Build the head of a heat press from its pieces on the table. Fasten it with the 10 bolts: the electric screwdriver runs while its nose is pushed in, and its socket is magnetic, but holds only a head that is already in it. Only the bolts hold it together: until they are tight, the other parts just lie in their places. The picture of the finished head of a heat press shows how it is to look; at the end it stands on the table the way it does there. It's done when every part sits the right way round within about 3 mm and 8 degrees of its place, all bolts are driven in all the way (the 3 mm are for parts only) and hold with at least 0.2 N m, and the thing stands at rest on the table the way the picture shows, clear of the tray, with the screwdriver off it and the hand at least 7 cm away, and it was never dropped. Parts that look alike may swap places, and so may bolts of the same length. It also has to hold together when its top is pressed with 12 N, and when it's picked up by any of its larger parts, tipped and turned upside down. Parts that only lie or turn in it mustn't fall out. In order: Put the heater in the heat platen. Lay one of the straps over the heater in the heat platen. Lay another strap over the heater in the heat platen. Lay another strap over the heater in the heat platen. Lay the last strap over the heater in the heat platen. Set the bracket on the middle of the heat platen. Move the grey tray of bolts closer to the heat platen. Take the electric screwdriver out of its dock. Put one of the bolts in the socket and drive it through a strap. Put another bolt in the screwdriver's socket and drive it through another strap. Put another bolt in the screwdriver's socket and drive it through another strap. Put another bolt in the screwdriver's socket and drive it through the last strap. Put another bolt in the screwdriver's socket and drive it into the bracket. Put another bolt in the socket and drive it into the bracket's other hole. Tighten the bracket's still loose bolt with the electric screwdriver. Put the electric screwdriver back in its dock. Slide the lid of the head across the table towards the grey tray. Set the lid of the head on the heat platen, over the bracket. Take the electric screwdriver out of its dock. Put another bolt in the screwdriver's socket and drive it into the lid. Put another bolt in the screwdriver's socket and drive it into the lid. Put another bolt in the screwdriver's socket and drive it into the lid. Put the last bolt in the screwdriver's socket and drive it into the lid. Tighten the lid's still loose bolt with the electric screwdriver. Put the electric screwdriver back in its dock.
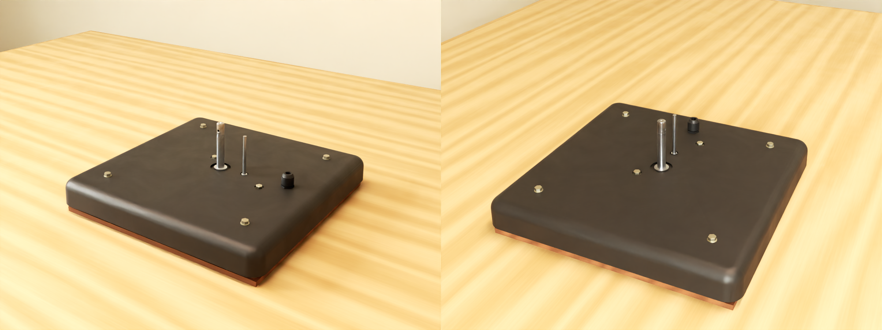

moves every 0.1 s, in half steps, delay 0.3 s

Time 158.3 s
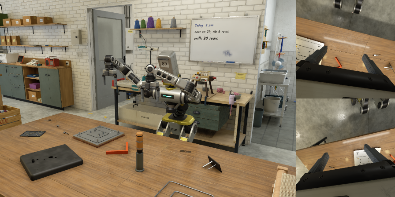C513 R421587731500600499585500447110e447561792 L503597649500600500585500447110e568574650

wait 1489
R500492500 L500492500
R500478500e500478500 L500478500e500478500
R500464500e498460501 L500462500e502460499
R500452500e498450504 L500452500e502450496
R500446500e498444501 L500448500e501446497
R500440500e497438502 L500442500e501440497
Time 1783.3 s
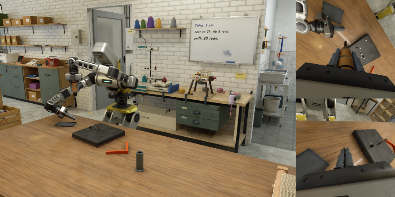C513 R359644688586550512543443430003e317610753 L366587675499600500600501501035e435552670

R507494486517526485500e493508519
R507494486517526485500
R507494486517528483500
R507494486517528483500
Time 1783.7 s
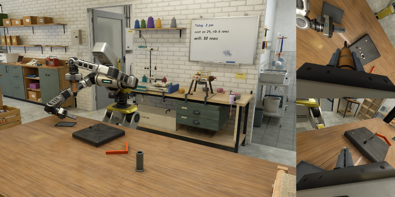C513 R361643685592539499521450416003e317614756 L366587675499600500600501501035e435552670

R508494485517526485500
R508494485517526485500
R507494486517528483500
R504496485517528483500
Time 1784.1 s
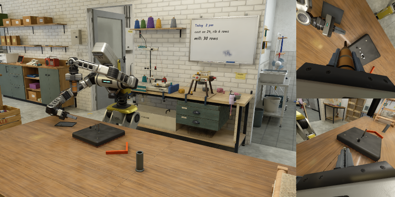C513 R363642682595529484497461408003e315616761 L366587675499600500600501501035e435552670

R504496485519526484500
R506494484517526485500
R504494485517526485500 L500504500
R505494487517528483500 L500514500
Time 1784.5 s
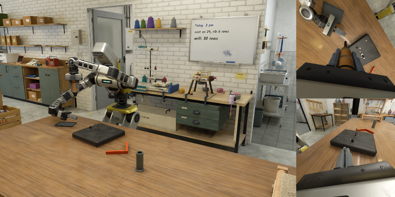C513 R364640678593520468473475407003e315620767 L366587675499600500600501501035e435552670

R503496488516526486500 L502528499
R502498490513520490500 L500536500
R504500494509512491500 L497538499
R501500497 L497532499
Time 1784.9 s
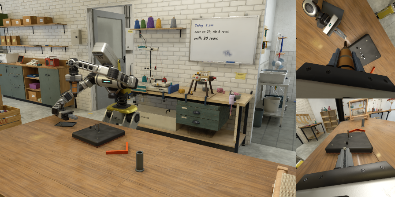C513 R365639675586515452452492412003e315622772 L366590675499600500600501501035e435553669

L500522500
L500508500
hold
hold
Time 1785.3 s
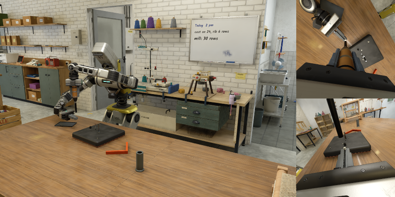C513 R365639673583514446445499416003e314623775 L365598674499600500600501501035e436557667

L500498500
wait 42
L500502500
L498512501
L498520501
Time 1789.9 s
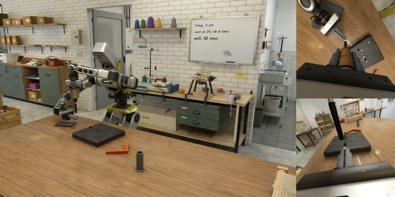C513 R366639674583514446446499416003e314623775 L365599674499600500600501501035e436558667

L498522501e501504497
L498520501
L498514501
L500508500
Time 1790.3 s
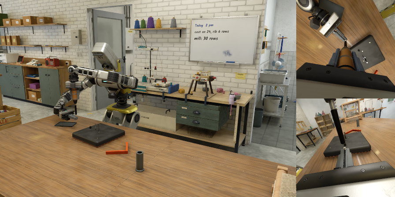C513 R366639674583514446446499416003e314623775 L365601674500600500600500502035e436559666

L501504502
L501504502
L500506500
R500496500 L500508500
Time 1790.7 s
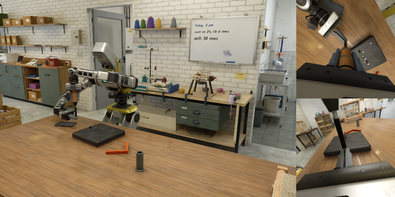C513 R365639674583514446446499416003e314622775 L365605674500600500600500501035e436560666

L502508499
L502510499
hold
L500506500
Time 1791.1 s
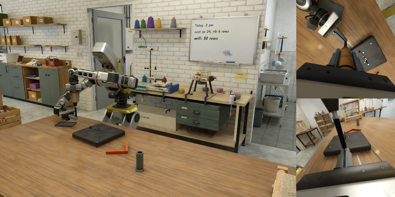C513 R365640674583514446446499416003e314622775 L365606674499600500600501501035e436560666

hold
hold
hold
hold
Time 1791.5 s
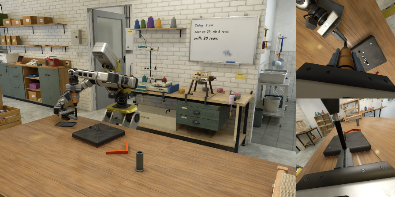C513 R365639674583514446446499416002e314622775 L365607674500600500600500502035e436561666

hold
hold
hold
hold
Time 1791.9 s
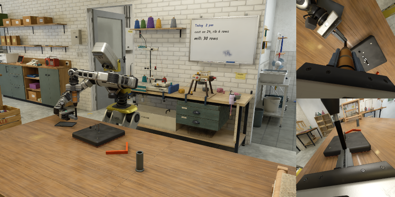C513 R365639674583514446446499416002e314622775 L365607674500600500600500502035e436561666

hold
hold
hold
hold
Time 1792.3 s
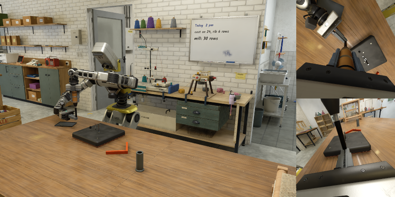C513 R365639674583514446446499416002e314622775 L365607674500600500600500502035e436561666

hold
hold
hold
hold
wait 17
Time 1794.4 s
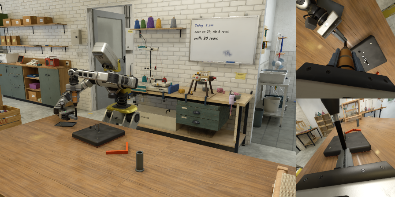C513 R365639674583514446446499416002e314622775 L365607674500600500600500502035e436561666

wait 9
R502498499500500500514
R502498499500500500512 L500502500
L500498500
L500492500
hold
L498494501
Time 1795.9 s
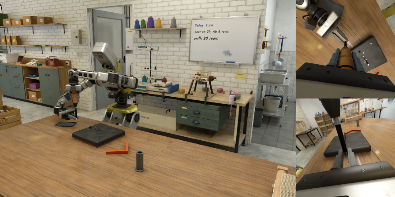C513 R366638673583514446446499416014e314622774 L365607674500600500600500501035e436561666

L500492500
L501480502
R499500503 L503466501
R487498510 L528470494
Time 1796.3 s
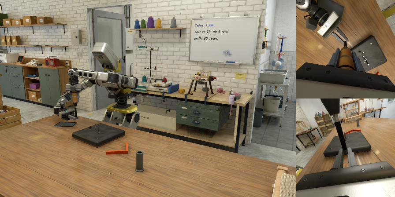C513 R366639673583514446446499416014e314622775 L365606674499600500600501501035e436561666

R473494517498500501500 L560484483
R466494522494492505500e486484513 L580498474e580498472
R463496528489484510500 L588504470
R470500525486478513500 L592508470
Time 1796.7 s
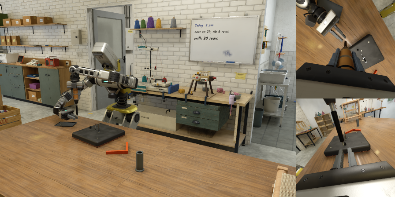C513 R364639674583514446446499416014e314622776 L367601674499600500600501501035e438559665

R483502517485474516500 L594512470
R492502512483472517500 L594512470
R491504513482472517500 L592512470
R489506514483472517500 L592512470e593514505
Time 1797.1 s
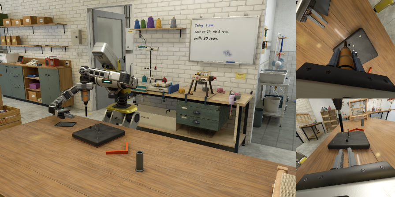C513 R357638680588517456457488410014e312619777 L389603667499600500600501501035e457560660

R489506514483474517500 L596512469
R489506514483474517500 L597512471
R489506514483472517500 L595512471
R489506514483472517500 L594512470
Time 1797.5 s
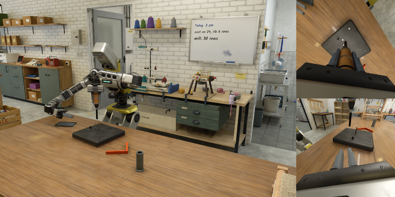C513 R354639683593524473480471406014e312617770 L410606660499600500600501501035e478564659

R489506514483474517500 L593512468
R486506513483474517500 L589512469
R486506513483474515500 L582514473e564514539
R486506513483474515500 L556520483
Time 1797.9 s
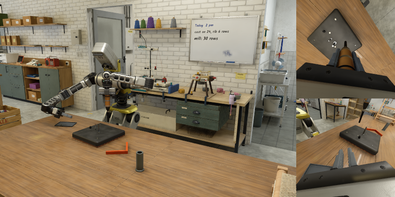C513 R352641687594533489504458409014e313614764 L431609653499600500600501501035e499570664

R486506513483472517504 L524526495
R486506513483472517500 L504520500
R486506513482474517500
R485506511482474517497
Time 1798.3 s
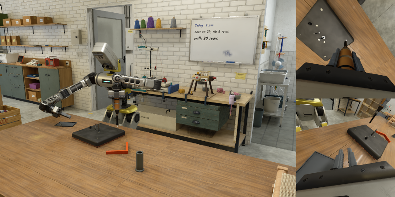C513 R349642689590544502527448419014e314611759 L446613649499600500600501501035e512573672

R485508511483474517500
R485508511483474517500e498478490 L500498500
R485506511483472517500
R483506510483474517500
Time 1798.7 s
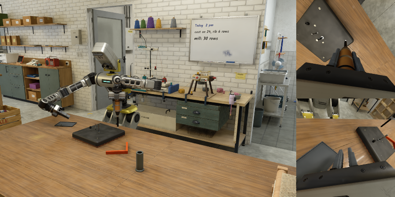C513 R346643692582556513550443434015e314608756 L446615649499600500600501501035e513574672

R485508509483474517500
R483506510483474517500
R483506510483474517500
R483506510483472517500
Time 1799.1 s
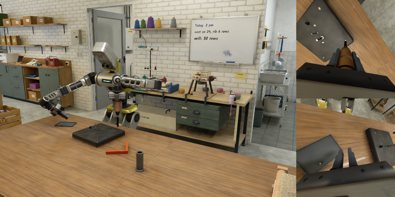C513 R342645694570568521568444454015e313604754 L446616648499600500600501501035e513574672

R482506508483472517500
R482506508483474517500
R484506508481474516500
R484504508481474516500
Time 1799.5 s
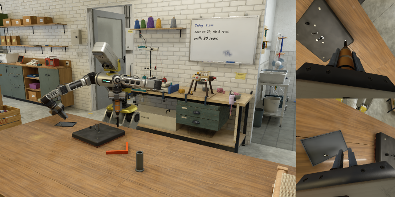C513 R338647697556579525583449477015e312602755 L446616649499600500600501501035e513574672

R481504507483474517500
R481504507483474517500
R484504508483474517500
R482504508483474517500
